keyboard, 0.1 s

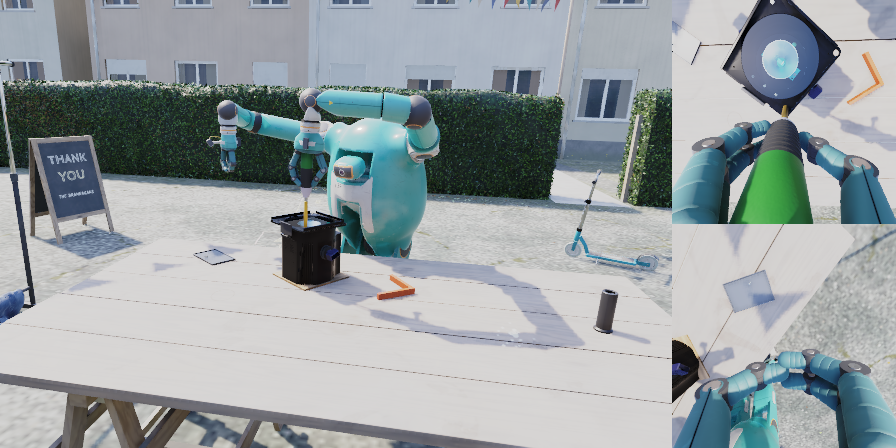R -403 289 1794, 0 100 0, -49 0 87, 0, tips 0 -4 128, 12 3 129, -12 4 130. L -80 244 1384, -5 100 1, 97 5 -24, 26, tips 0 22 144, 12 -22 146, -12 -21 146. Base. Camera 587, 1 26 97, 100 -3 0

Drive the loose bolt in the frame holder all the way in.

L> f1 x14
